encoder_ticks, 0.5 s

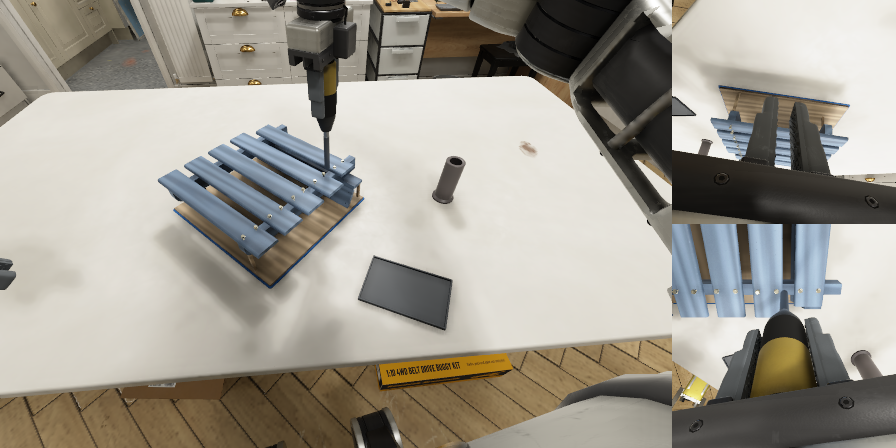R joints 101 18 -89 59 -84 99 -8, 561 -120 236, 1 0 -100, 77 -64 1, 36. L joints 50 91 -45 121 108 -67 -32, 375 302 185, 25 -43 -87, 86 51 0, 12. Torso joints 349. Base. Head -15 49. Camera 116 -20 459, 63 -17 -75, -26 -97 0
3196,2250,1035,2718,1096,3176,1954,36,2611,3086,1534,3430,3277,1283,1687,12,349,0,0,2048,1877,2604

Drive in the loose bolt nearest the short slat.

3184,2253,1033,2748,1093,3163,1981,20,2611,3085,1534,3429,3276,1282,1687,12,349,0,0,2048,1878,2604
